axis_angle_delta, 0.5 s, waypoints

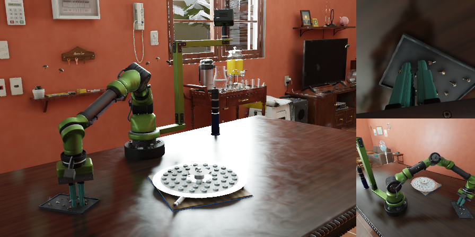R 298 -423 781, -12 4 -99, -34 -94 0, 10. Camera 1256 -786 1228, -77 60 -21, 62 79 -3

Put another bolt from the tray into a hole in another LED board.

position: 0.1 0.1 -0.6; gripper: 0.0
